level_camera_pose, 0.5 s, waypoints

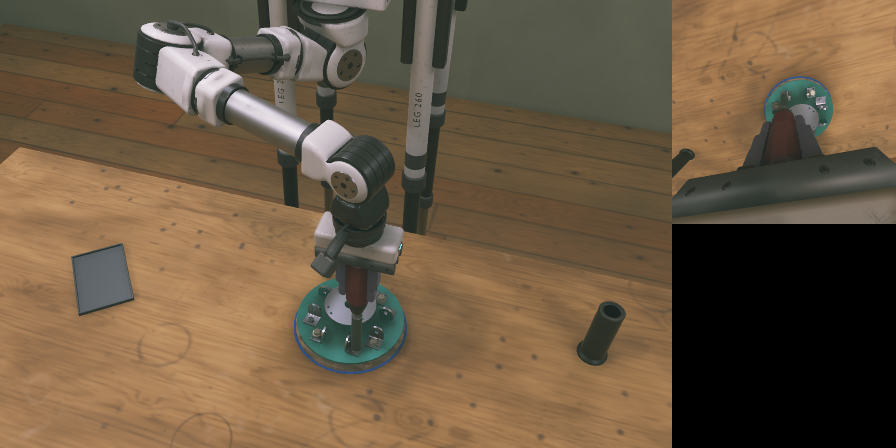R 24 693 574, 0 100 1, -95 0 32, 31. Base. Camera 869, -1 70 71, 100 1 0
R506673394500600501405500532031 B500500500

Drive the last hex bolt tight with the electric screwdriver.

R499664396500600501405500532000
